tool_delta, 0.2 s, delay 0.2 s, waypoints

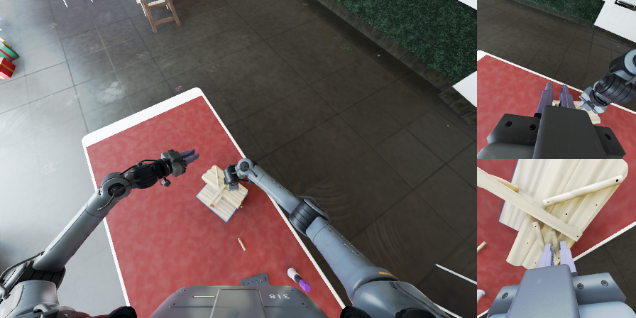R -30 878 190, -3 100 2, -7 -2 100, 17. L -190 626 265, 60 53 60, 71 0 -71, 17. Base. Head 0 69. Camera 1048, 0 93 36, 100 0 0

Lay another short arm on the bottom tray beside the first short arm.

R499509473490515507500 L501501501500501501500 B500500500 E501500
